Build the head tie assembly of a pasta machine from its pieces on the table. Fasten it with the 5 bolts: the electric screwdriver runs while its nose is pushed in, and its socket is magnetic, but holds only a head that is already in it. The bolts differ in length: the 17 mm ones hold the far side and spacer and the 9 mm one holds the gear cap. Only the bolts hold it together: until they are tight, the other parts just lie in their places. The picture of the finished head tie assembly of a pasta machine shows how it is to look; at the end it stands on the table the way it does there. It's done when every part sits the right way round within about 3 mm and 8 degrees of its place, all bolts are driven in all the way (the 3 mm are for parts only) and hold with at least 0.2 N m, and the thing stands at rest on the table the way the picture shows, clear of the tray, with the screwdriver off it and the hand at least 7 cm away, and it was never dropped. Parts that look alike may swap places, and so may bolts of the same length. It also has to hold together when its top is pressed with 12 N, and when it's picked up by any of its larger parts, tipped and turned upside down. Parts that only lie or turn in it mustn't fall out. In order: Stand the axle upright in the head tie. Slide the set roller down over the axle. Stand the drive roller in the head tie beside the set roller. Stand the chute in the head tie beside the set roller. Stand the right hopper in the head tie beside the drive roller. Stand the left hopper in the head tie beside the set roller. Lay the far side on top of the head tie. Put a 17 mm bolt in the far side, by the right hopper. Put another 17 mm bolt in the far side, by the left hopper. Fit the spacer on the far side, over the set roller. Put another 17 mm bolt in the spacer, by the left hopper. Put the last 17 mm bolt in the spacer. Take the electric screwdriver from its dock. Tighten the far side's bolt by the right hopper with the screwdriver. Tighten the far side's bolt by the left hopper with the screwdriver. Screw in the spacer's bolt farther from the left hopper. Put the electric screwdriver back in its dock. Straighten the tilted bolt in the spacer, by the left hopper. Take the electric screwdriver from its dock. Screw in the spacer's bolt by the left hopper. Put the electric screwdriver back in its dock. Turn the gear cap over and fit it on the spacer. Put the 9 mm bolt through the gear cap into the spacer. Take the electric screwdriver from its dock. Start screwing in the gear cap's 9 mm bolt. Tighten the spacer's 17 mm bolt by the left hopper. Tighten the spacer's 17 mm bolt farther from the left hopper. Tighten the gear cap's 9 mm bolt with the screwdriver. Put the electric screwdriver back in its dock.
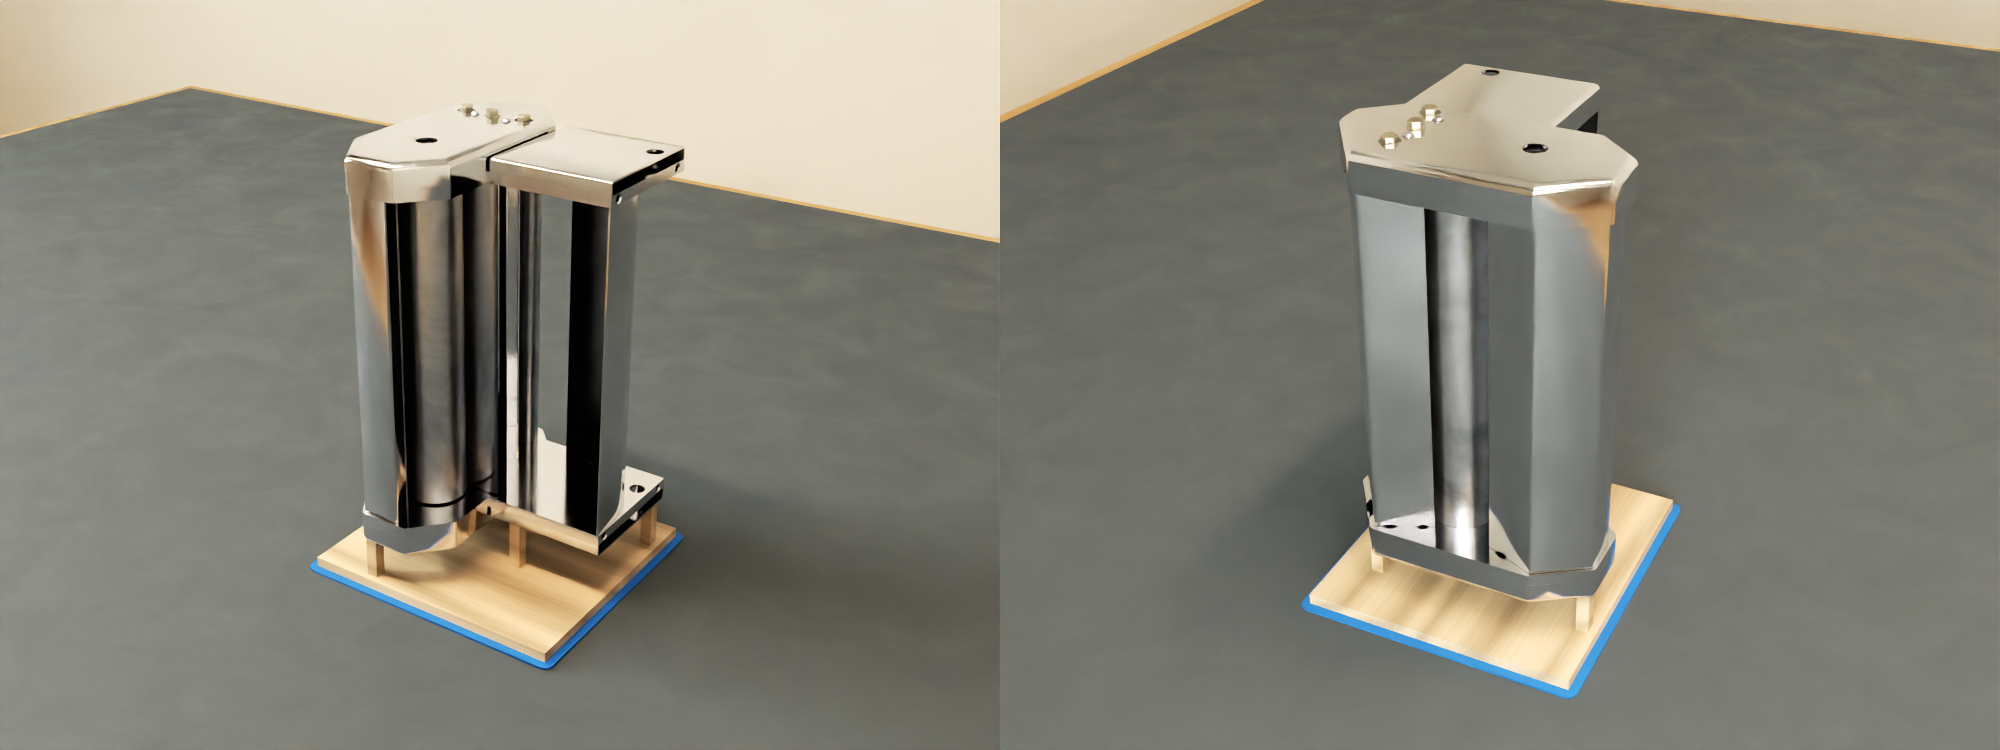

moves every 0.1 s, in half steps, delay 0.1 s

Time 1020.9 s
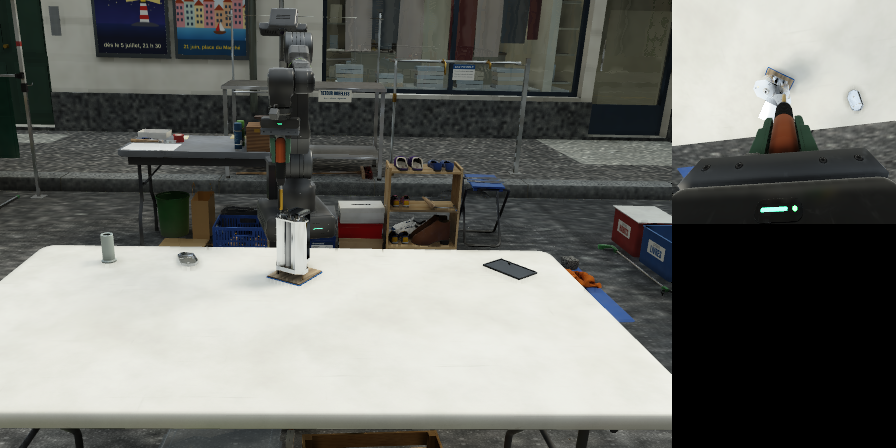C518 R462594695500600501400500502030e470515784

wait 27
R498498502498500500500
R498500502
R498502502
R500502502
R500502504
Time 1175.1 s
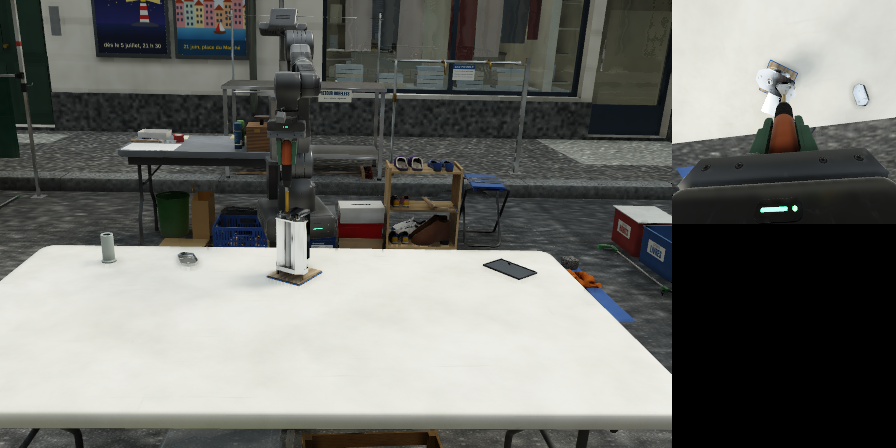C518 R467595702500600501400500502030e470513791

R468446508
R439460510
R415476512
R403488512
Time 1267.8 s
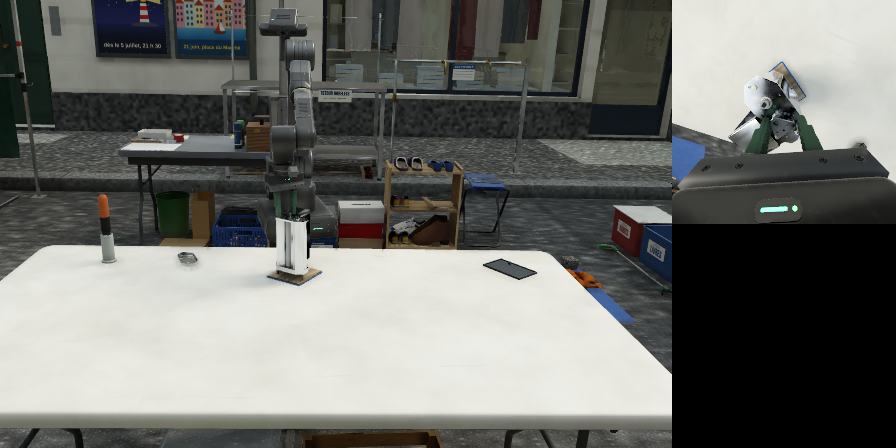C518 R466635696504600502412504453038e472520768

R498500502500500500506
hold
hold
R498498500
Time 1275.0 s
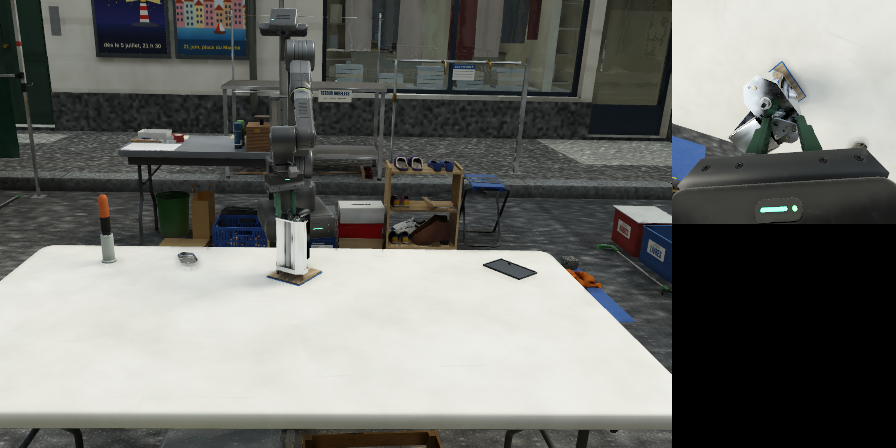C518 R466635695504600502411504454037e472520768

hold
hold
hold
hold
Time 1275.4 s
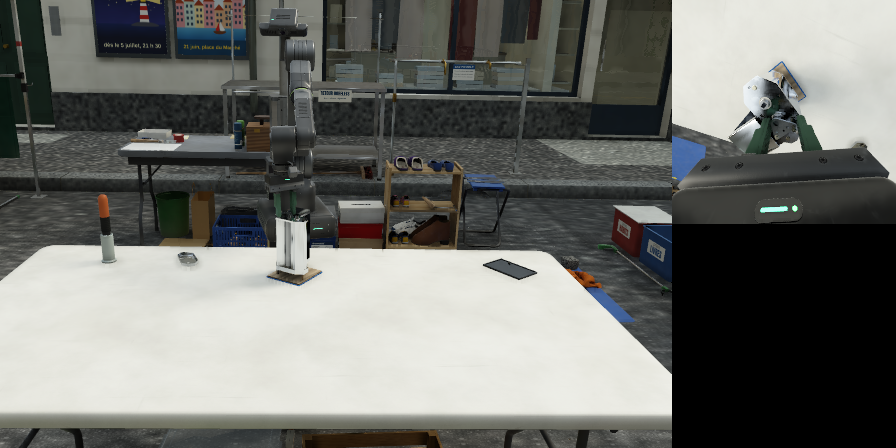C518 R466635695504600502411504454037e472520768

hold
hold
hold
hold
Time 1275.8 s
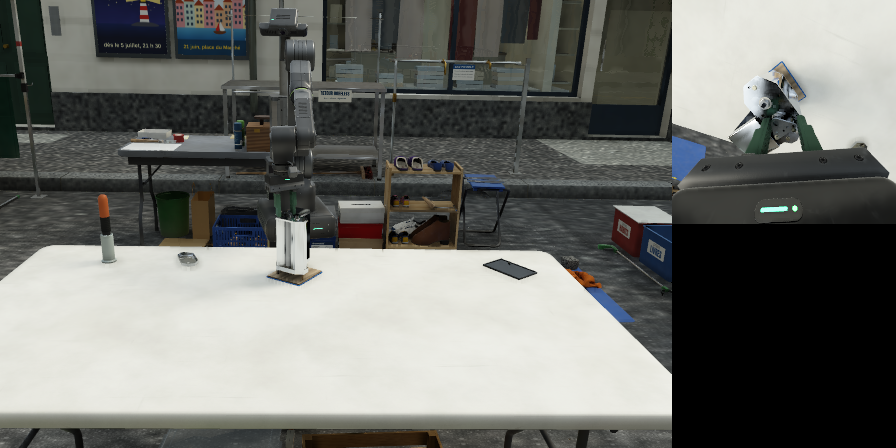C518 R466635695504600502411504454037e472520768

hold
hold
hold
hold
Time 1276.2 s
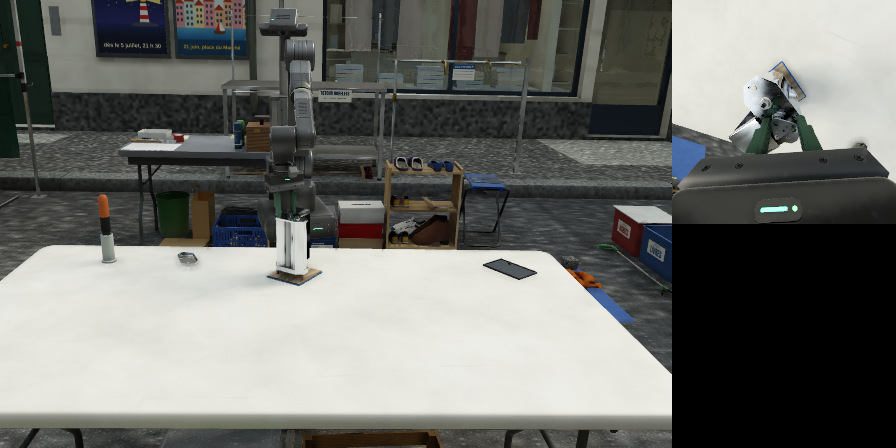C518 R466635695504600502411504454037e472520768

hold
hold
hold
hold
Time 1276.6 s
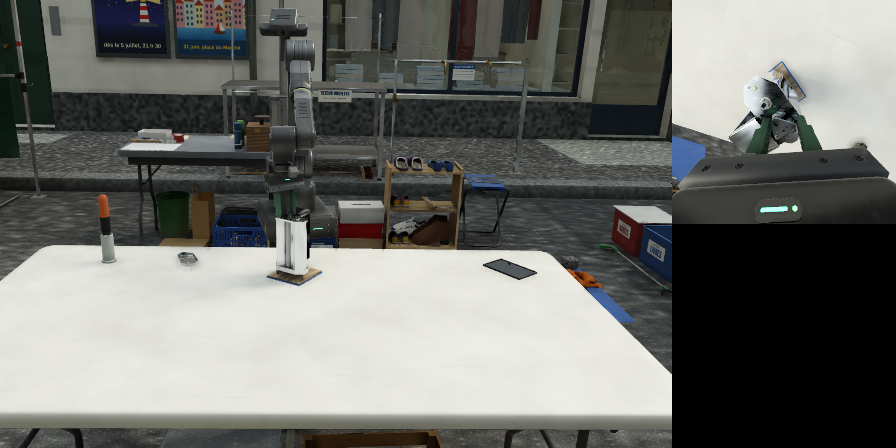C518 R466635695504600502411504454037e472520768

hold
hold
hold
hold
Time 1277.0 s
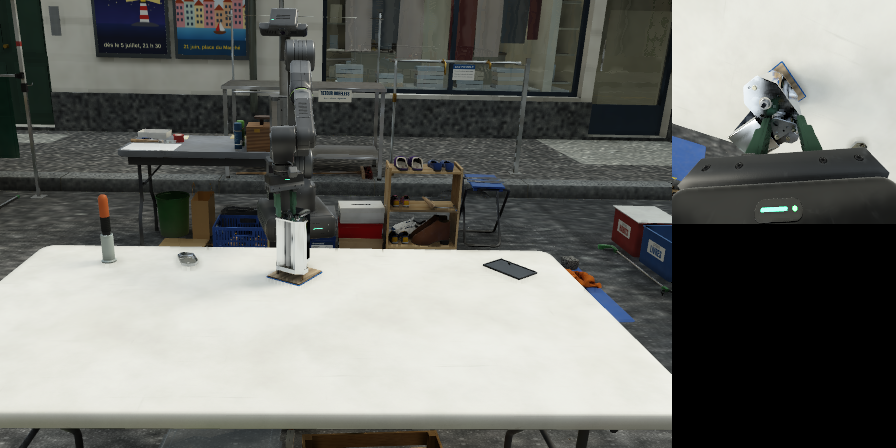C518 R466635695504600502411504454037e472520768

hold
hold
hold
hold
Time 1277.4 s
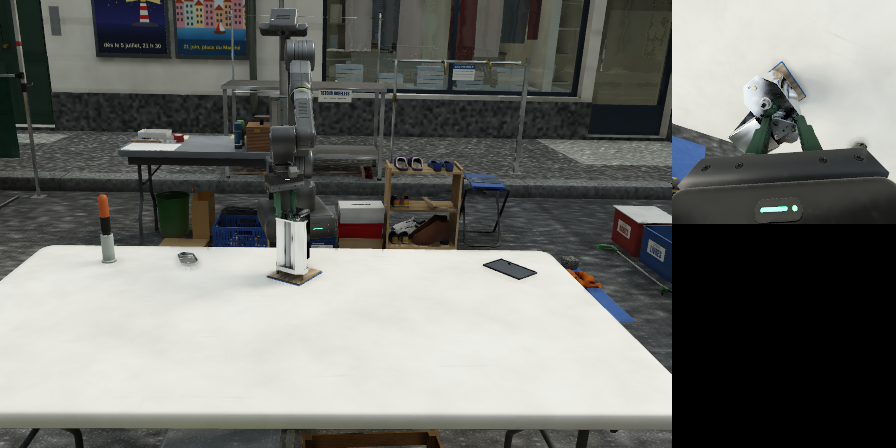C518 R466635695504600502411504454037e472520768

hold
hold
hold
hold
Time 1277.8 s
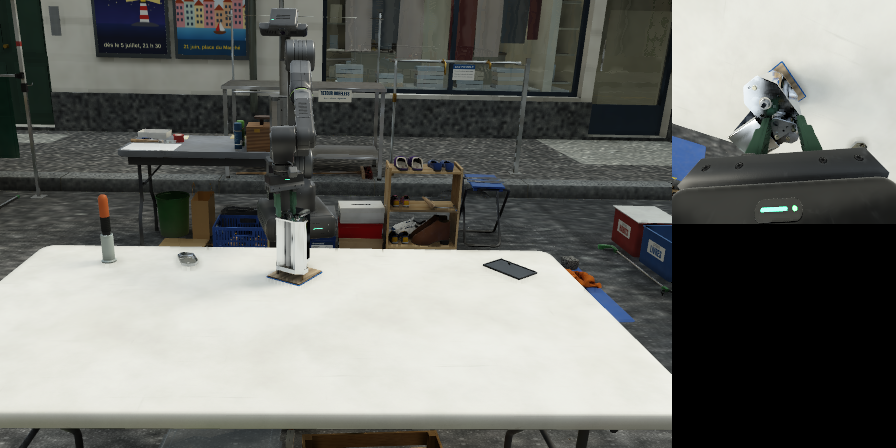C518 R466635695504600502411504454037e472520768

hold
hold
hold
hold
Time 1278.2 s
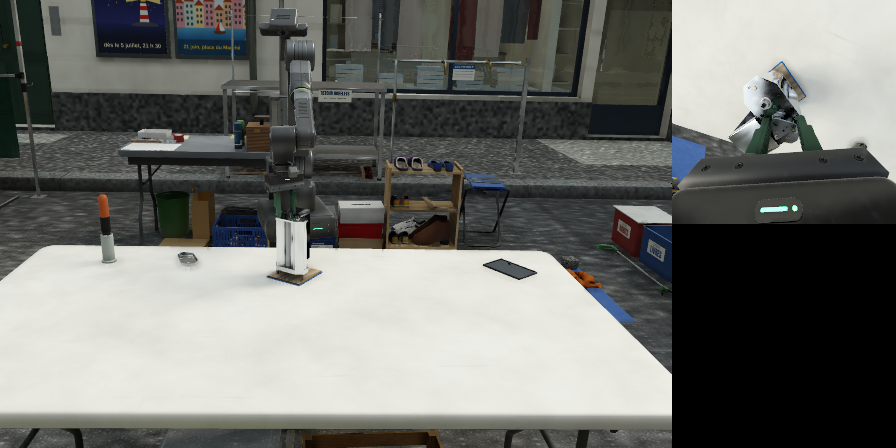C518 R466635695504600502411504454037e472520768

hold
hold
hold
hold
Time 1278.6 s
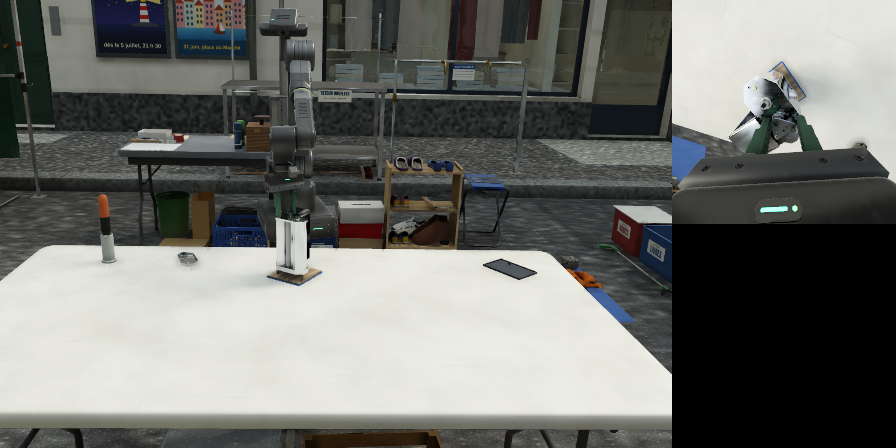C518 R466635695504600502411504454037e472520768

hold
hold
hold
hold
